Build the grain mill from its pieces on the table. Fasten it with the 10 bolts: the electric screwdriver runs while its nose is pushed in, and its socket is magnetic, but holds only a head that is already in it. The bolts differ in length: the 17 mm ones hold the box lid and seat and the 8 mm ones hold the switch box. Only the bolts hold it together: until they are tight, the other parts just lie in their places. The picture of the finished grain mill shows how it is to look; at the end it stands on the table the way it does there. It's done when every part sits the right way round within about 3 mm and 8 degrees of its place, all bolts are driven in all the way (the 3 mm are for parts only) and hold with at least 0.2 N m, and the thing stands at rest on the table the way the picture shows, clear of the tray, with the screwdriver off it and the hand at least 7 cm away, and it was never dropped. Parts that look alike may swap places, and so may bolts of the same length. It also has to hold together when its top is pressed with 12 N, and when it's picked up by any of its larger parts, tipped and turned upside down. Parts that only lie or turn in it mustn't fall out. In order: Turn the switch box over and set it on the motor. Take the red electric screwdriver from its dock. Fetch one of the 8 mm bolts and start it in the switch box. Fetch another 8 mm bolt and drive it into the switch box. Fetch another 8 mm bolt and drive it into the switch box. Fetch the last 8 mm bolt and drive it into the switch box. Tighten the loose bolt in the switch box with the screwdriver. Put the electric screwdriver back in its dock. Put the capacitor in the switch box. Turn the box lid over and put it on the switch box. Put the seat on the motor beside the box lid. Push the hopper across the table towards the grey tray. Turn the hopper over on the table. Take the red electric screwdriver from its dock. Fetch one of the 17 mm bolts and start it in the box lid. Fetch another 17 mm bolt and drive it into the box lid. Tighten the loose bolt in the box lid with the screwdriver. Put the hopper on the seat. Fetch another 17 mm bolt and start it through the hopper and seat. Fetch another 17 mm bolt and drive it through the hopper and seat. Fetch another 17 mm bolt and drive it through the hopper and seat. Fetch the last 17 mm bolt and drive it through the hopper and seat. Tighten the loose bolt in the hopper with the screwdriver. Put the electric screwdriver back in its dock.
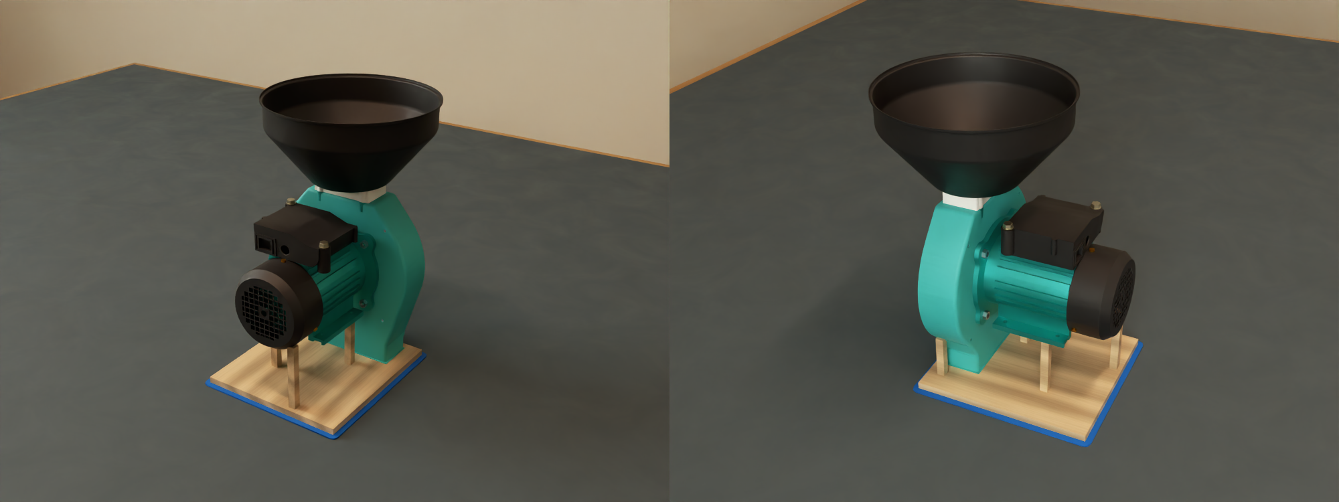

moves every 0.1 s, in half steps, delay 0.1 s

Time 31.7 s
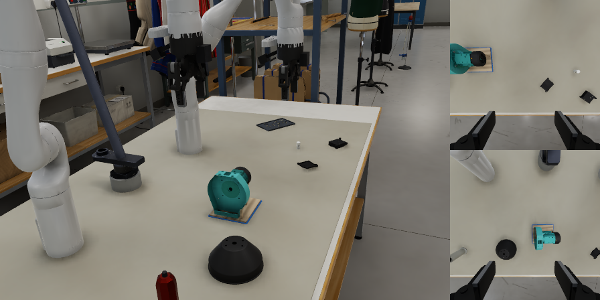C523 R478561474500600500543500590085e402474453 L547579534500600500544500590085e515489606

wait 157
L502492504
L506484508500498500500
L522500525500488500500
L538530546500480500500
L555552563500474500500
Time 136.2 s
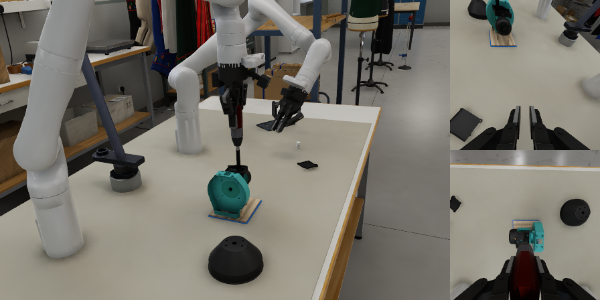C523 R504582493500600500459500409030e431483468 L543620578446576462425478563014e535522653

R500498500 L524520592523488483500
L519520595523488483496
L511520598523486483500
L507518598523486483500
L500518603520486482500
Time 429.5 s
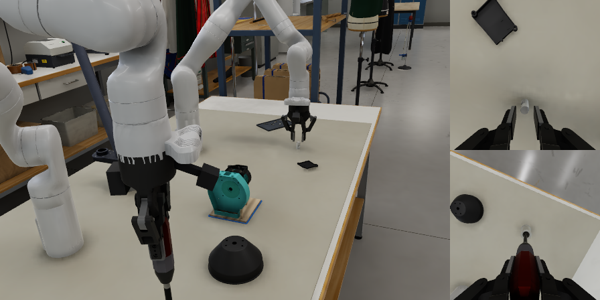C523 R471586369500600500494500400030e397495393 L564638597500600500405500530028e523497622

hold
hold
hold
hold
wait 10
R500510500
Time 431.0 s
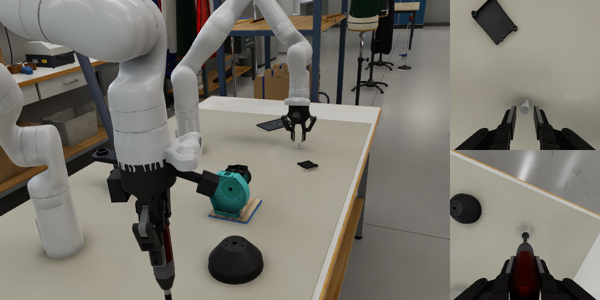C523 R471588369500600500495500400030e397496393 L564638597500600500405500530028e523497622

R500528500e502512484
R498546501
R497554499
R499558498
R499560503
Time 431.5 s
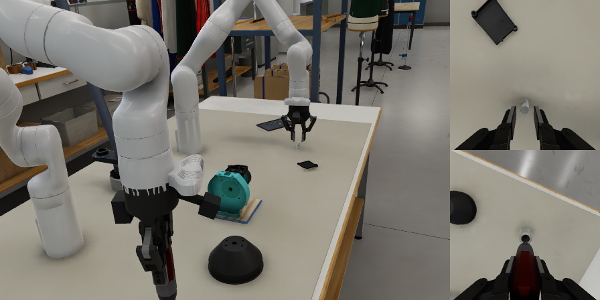C523 R471598368500600500494500400030e398498390 L564638597500600500405500530028e523497622

R502550504
R500538500500500500500
R501526497
R502522499
R502514499
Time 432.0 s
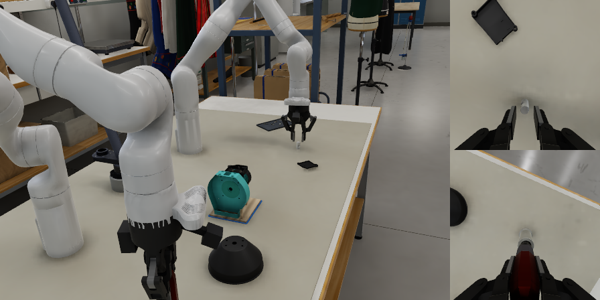C523 R471610369500600500494500400030e400502386 L564638597500600500405500530028e523497622

hold
hold
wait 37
R501500502502500499520 L500498500
L500488500500496500500
L500476500502492499500
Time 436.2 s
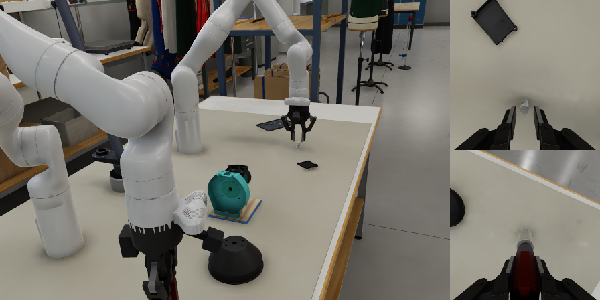C523 R471611368500600500494500400030e400503385 L564637597500600500404500530028e523497623

L501480497506474499500e481478454
L499490494510456498500e486480410
R499488498 L501496493514444496500e485482388
R500472500 L499498494515440493500e483488385
R501450497 L500498491516440491500e480496384
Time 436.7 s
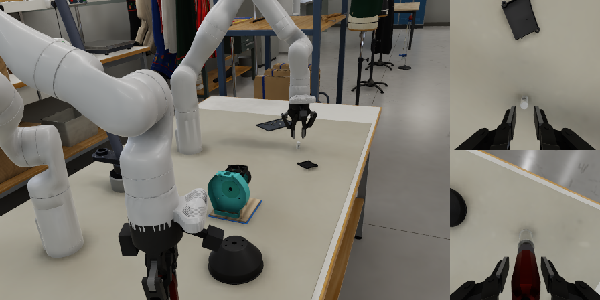C523 R472609369501600500494500400050e400503385 L564634596501600508400501495028e519492607

R499438498 L499498492516442491500e479502385
R499438498 L499498494513446490500e479508395
R501446502 L499500494512448488500
R498460501501500502500 L499500494512450488500
R501470502e500496504 L499500494512452488500
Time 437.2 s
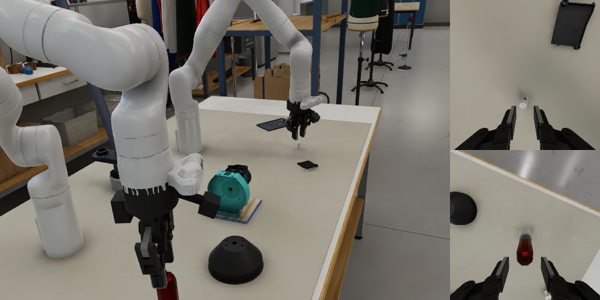C523 R471595368501600500494500400050e398498390 L563633593503598520416513447028e514493581

R501482502 L500500496511452486500
L499502492511452486500
L499502492510452484500
L499500492511452482500
R500500500 L498498495513450481500
